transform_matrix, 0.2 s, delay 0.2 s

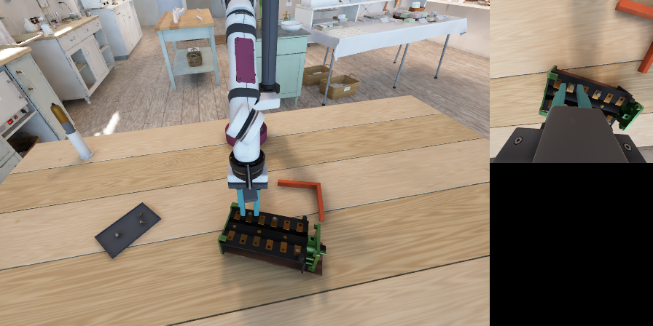R 438 -68 93, 0 0 -100, 22 98 0, 21. Camera 762 -117 539, -74 10 -66, 17 98 -4
matrix: -0.977 0.215 0.003 0.438 0.215 0.977 -0.002 -0.068 -0.003 -0.001 -1.000 0.093; gripper: 0.021

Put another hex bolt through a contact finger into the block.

matrix: -0.932 0.362 -0.001 0.437 0.362 0.932 0.004 -0.124 0.003 0.004 -1.000 0.129
